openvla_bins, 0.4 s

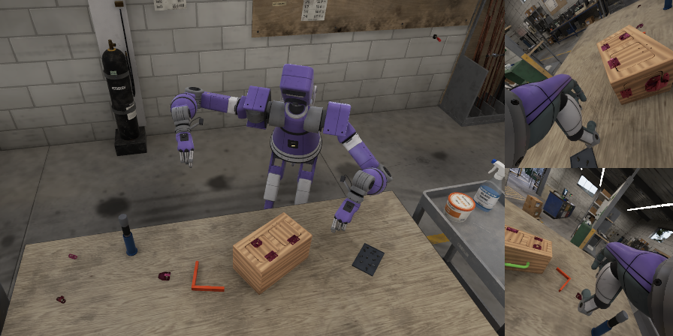R -256 -9 1588, 4 94 35, 20 34 -92, 30, tips 16 16 107, 16 78 108, 6 43 75, -10 40 66. L 352 243 1584, -7 74 67, 58 -51 63, 30, tips 16 -16 107, 16 -78 107, 6 -43 74, -10 -40 66. Base. Camera 1386, 3 -76 -64

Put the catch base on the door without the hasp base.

128 128 128 128 128 128 80 128 128 128 128 128 128 128 128 128 128 128 128 128 128 128 128 128 128 80 128 128 128 128 128 128 128 128 128 128 128 128 138 92 133
